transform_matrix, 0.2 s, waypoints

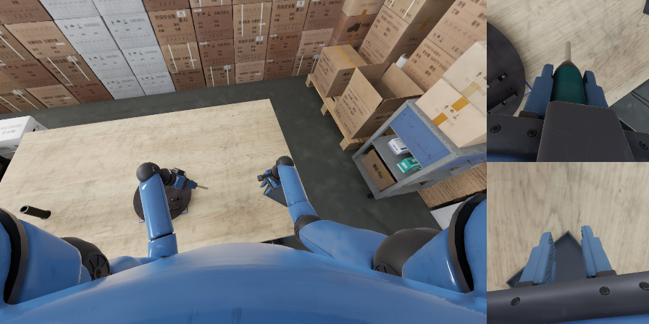R 461 -125 73, -13 30 -95, 88 48 3, 34. L 433 230 222, 20 -39 -90, -47 -84 26, 36. Base. Camera 98 -1 993, 50 -1 -87, -2 -100 0
right matrix: -0.460 0.878 -0.135 0.461 0.826 0.478 0.297 -0.125 0.325 0.026 -0.945 0.073; gripper: 0.034
left matrix: 0.859 -0.473 0.197 0.433 -0.374 -0.841 -0.390 0.230 0.350 0.261 -0.900 0.222; gripper: 0.036
base: 0.000 0.000 0.000

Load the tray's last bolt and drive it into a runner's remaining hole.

right matrix: -0.671 0.738 -0.066 0.463 0.731 0.674 0.101 -0.176 0.119 0.019 -0.993 0.066
left matrix: 0.933 -0.290 0.214 0.421 -0.227 -0.934 -0.277 0.282 0.280 0.210 -0.937 0.221; gripper: 0.027
